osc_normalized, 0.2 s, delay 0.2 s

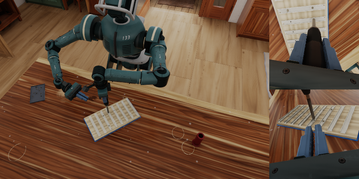R 429 -108 81, 17 97 -17, 99 -17 1, 5. L 447 41 177, 0 0 -100, -86 -51 0, 28. Base. Camera 978 407 1072, -57 -20 -80, -32 95 -1

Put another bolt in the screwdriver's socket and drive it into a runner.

[0.000, 0.000, 0.000, 0.000, 0.000, 0.000, 0.86, 0.001, 0.000, -0.003, 0.000, 0.000, 0.000, 1.00, 0.000, 0.000, 0.000]
